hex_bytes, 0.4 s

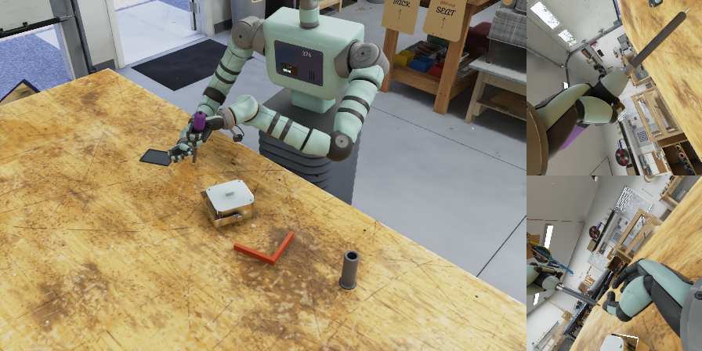R -249 878 1236, 54 -27 -80, -83 0 -56, 2, tips 15 29 90, 15 50 91, 5 36 61. L -203 746 1108, -36 29 -89, 92 24 -30, 0, tips 30 -55 85, 16 -30 59, 4 -29 59. Base. Camera 1026, 0 61 79, 100 0 0

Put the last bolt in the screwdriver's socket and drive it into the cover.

82880970780F617803F2B8008008008008008008008008007BBAB79F184761EABFFFF80080080080080080080F7FF7F4800800800
